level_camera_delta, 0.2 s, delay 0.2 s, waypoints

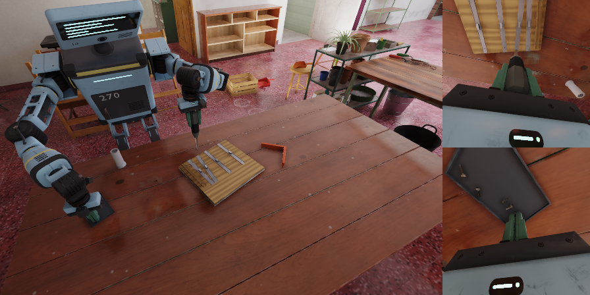R -522 751 446, 1 100 0, 95 0 31, 2. L -133 529 776, 0 100 0, -91 0 -41, 34. Base. Camera 766, -2 66 75, 100 3 0

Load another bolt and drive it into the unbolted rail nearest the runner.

R500496500500500500498 L498498497500501502466 B500500500
